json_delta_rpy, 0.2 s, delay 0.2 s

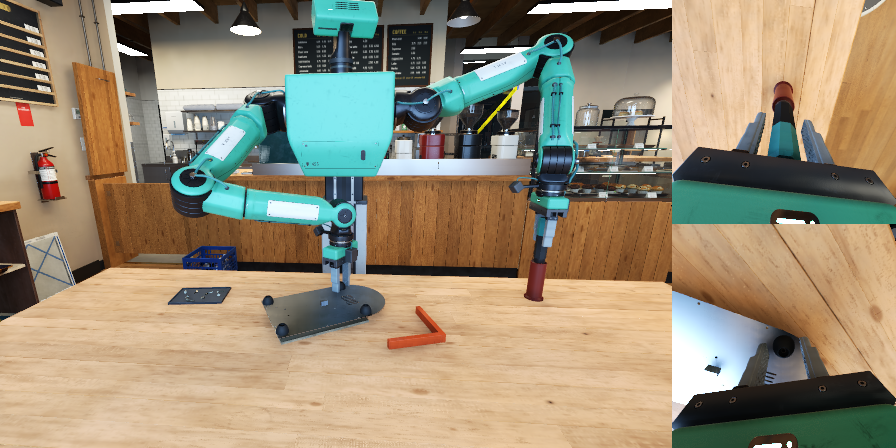R 294 17 38, 1 0 -100, -87 49 -1, 42. L 261 562 173, 0 0 -100, -100 9 0, 48. Base. Camera 1146 82 431, -97 -9 -24, -9 100 -1

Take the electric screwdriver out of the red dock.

{"left": {"position": {"x": -0.1, "y": 0.5, "z": -1.1}}}
